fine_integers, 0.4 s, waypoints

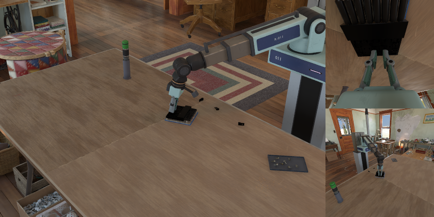R 633 -301 41, 9 -16 -98, 89 46 0, 16. Base. Camera 1781 977 1040, -56 -66 -50, -76 65 -1
63298,-30143,4141,15504,25420,-1391,1642,0,0,0

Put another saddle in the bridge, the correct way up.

63257,-30245,6499,15505,25419,-1393,1639,0,0,0
